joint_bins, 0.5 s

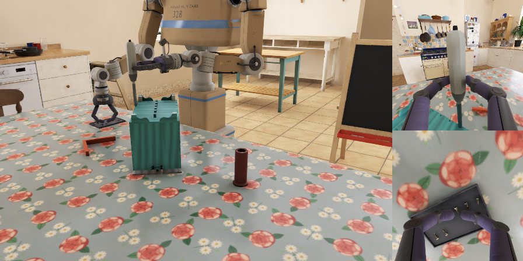R joints 18 -1 1 62 8 -80 24, 398 -286 9, 0 0 -100, 84 -55 0, 11, tips 0 -14 130, 0 13 130. L joints 3 8 -29 105 11 -18 96, 522 110 327, 95 -31 -5, -31 -95 0, 23, tips 0 21 145, 0 -19 146. Torso joints 635. Base. Camera 1268 1015 494, -72 -61 -33, -64 77 -1

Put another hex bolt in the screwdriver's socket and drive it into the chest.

128 128 128 128 128 128 128 22 128 128 128 128 128 128 128 128 128 126 128 129 128 17 128 128 128 128 128 128 128 128 128 128
